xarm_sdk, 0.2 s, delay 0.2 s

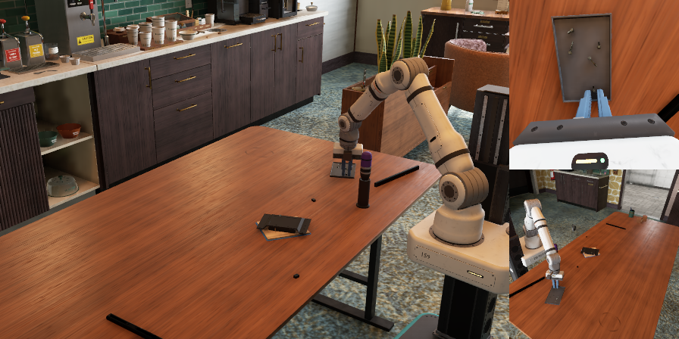R -146 -546 19, -12 -8 -99, -55 84 0, 11. Base. Camera 1685 611 930, -69 -62 -39, -67 74 0
arm.set_servo_cartesian([-145.9, -546.3, 19.5, -179.9, -8.0, -146.9])
arm.set_gripper_position(86)
base.move(0.0, 0.0, 0.0)

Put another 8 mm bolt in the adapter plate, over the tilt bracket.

arm.set_servo_cartesian([-146.2, -545.8, 16.1, -179.9, -8.0, -147.4])
